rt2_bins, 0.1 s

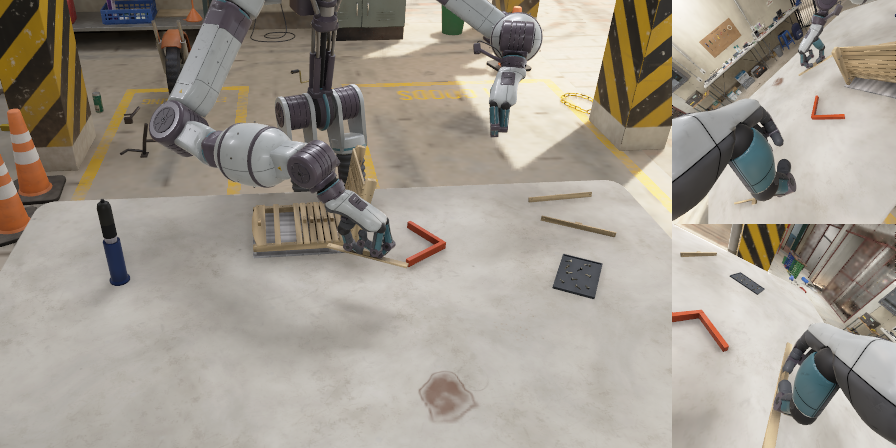R 661 -222 101, 4 3 -100, 79 61 5, 5, tips 24 39 133, 27 73 136, 9 56 79. L 481 253 236, 0 0 -100, -77 64 0, 15, tips 24 -33 133, 26 -82 135, 9 -55 93. Base. Camera 1711 -815 966, -75 37 -54, 44 90 0

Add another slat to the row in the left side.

0 119 117 128 128 128 114 255 128 128 128 128 128 128 128 128 128 128 128 128 128 128 128 224 128 128 128 128 128 128 128 128 128 128 128 128
